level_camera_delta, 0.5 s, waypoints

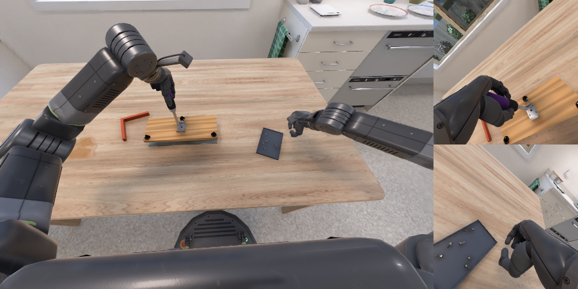R 318 499 380, -1 100 0, 5 0 100, 1, tips 18 35 107, 18 59 107, 6 43 74, -10 40 66, -22 39 59. L -163 351 411, 0 100 -4, 9 -4 -100, 22, tips 16 -28 124, 23 -64 124, 6 -66 124, -11 -43 56, -22 -42 51. Base. Head -3 53. Camera 555, 0 85 53, 100 0 0

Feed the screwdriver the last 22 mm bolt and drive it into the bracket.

R500500500500500500499t500500500i500500501m500500500r500500500l500500500 L486501498500500490484t496479493i499508497m500510497r500501499l500500500 B500500500
